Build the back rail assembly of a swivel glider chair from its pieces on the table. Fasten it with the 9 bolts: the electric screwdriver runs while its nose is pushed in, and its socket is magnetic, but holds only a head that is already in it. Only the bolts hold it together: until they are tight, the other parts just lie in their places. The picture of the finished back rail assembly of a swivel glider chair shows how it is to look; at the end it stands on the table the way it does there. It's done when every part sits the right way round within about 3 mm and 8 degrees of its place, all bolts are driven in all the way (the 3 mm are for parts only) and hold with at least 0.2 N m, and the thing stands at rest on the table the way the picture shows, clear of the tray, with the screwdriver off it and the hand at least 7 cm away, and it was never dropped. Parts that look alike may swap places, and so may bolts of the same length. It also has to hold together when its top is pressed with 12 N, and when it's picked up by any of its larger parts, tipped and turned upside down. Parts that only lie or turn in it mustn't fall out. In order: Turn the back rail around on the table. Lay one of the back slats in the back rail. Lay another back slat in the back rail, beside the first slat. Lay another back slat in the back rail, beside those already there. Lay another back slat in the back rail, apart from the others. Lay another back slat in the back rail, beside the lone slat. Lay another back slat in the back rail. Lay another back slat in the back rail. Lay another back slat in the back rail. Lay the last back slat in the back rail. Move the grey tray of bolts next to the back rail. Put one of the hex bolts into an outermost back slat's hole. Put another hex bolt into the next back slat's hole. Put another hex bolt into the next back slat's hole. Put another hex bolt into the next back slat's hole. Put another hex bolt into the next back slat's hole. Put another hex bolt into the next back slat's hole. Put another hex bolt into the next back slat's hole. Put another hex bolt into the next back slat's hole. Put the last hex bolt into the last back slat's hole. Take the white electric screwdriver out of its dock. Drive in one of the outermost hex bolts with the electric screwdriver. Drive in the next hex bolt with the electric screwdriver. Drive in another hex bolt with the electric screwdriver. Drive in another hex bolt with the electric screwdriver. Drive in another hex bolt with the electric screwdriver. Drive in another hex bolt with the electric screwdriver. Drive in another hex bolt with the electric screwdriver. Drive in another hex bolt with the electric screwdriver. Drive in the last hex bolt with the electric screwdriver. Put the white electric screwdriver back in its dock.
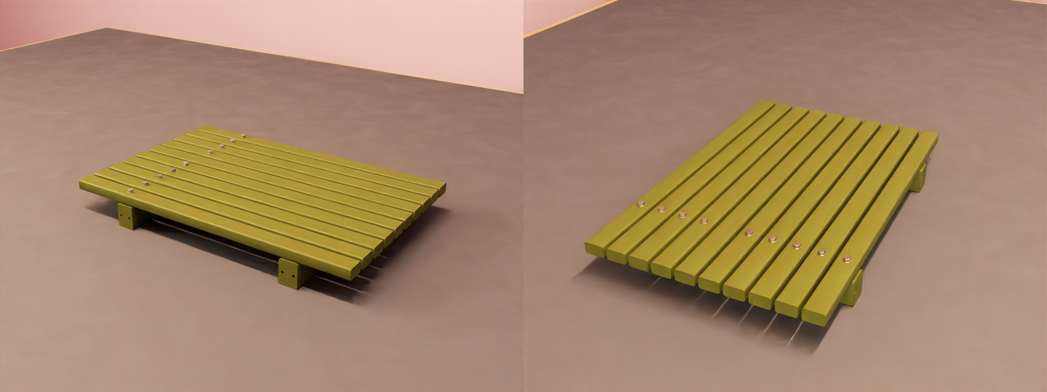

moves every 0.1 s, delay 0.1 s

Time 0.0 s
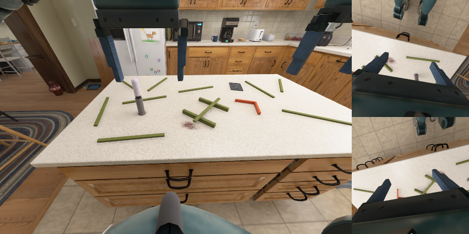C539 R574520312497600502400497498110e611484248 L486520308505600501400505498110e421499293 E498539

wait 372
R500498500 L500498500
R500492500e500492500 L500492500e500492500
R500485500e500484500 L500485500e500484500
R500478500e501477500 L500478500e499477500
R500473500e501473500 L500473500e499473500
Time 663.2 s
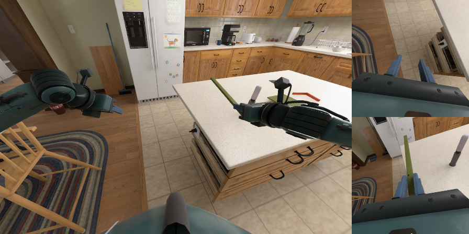C539 R563562347489542590599499513016e631543253 L439568342505577563599505486045e374549268 E500539

B485494503
B490496502
hold
hold
B500499500
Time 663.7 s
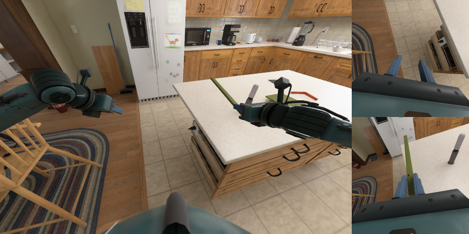C539 R563562347489542590599499513016e631543253 L438568342505577563599505486045e374549268 E500539

B500497500
B500496500
B500495501
B500494501
B501492501
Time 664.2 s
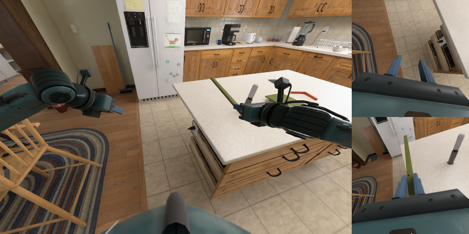C539 R563563347489542590599499513016e631543253 L439568342505577563599505485045e374549268 E500539

B501491501
B501490501
B501489501
B502488501
B502487502
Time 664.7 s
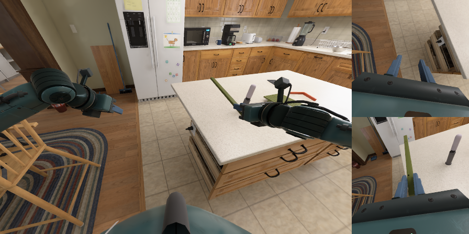C539 R563562347489542590599499513016e631543253 L439568342505577563599505485045e374549268 E500539

B502486502
B502484502
B502483502
B502482502
B502481502
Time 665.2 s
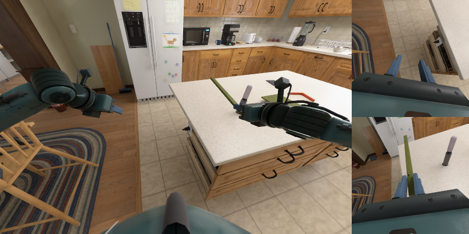C539 R563563347489542590599499513016e630543253 L439568342505577563599505485045e373549268 E500539

B503480503
B503479503
B503478503
B503477503
B503476503
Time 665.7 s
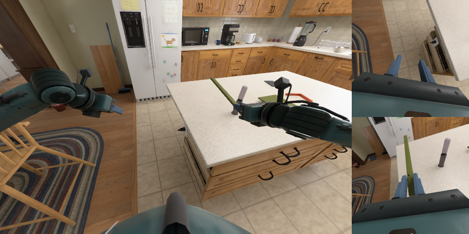C539 R563562347489542590599499513016e630543253 L439568342505577563599505485045e373549268 E500539

B503475503
B503474503
B503473503
B504472503
B504471504
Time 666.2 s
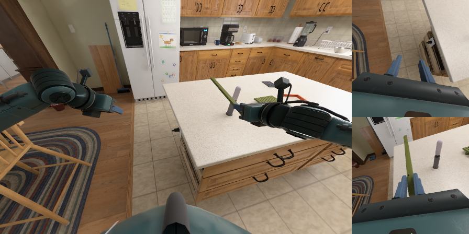C539 R563562347489542590599499513016e630543253 L439568342505577563599505485045e373549268 E500539

B504470504
B504469504
B504468504
B504468504
B504467504
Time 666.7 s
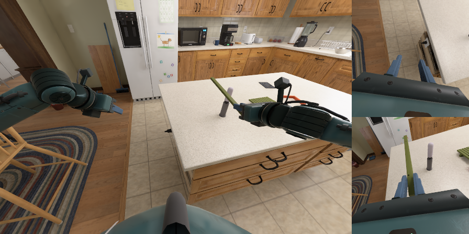C539 R563563347489542590599499513016e630543253 L439568342505577563599505485045e373549268 E500539

B504466504
B504465504
B505465504
B505464504
B505463505
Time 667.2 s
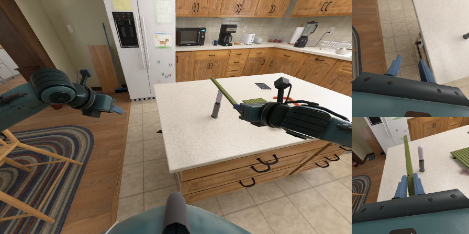C539 R563562347489542590599499513016e629543253 L439568342505577563599505485045e373549268 E500539

B505463505
B505463505
B504462504
B505461504
B505460505
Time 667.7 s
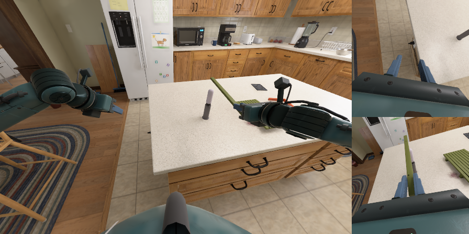C539 R563562347489542590599499513016e629543253 L439568342506577563599505485045e373549268 E500539

B505461505
B505460505
B505460505
B505459505
B505459505
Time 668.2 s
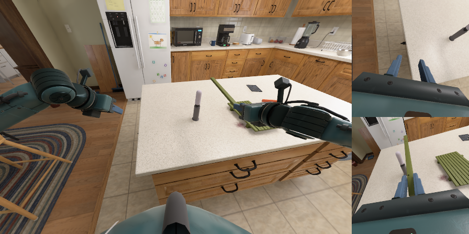C539 R563563347489542590599499513016e629543253 L439568342505577563599505485045e372549268 E500539

B506458505
B506459505
B505459505
B505458505
B505458505
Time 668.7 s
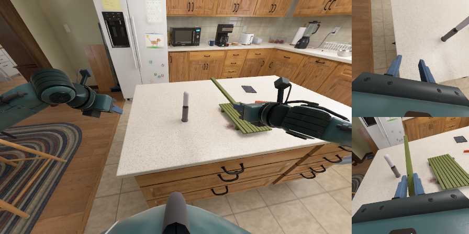C539 R563563347489542590599499513016e629543253 L439568342505577563599505485045e372549268 E500539

B506458505
B506458505
B506458506
B505458506
B505458505
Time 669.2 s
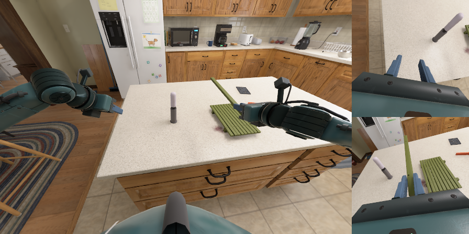C539 R563563347489542590599499513016e629543253 L438568342505577563599505485045e372549268 E500539

B505458505
B505458505
B506458505
B506458505
B505459505
